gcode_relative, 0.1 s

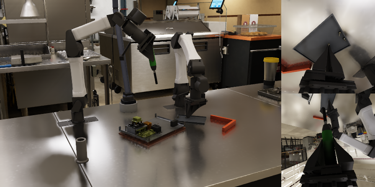R 230 37 1078, 28 71 -65, -93 37 0, 30. L 269 220 775, 0 0 -100, -100 0 0, 1. Camera 1538 -589 1307, -89 38 -26, 40 92 -2

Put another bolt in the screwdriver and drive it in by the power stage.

T1 G91 G1 X-0.2 Y0.3 Z0.1 A0.0 B0.0 C0.0 S20.3
T2 G91 G1 X0.0 Y0.0 Z0.0 A0.0 B0.0 C0.0 S0.0
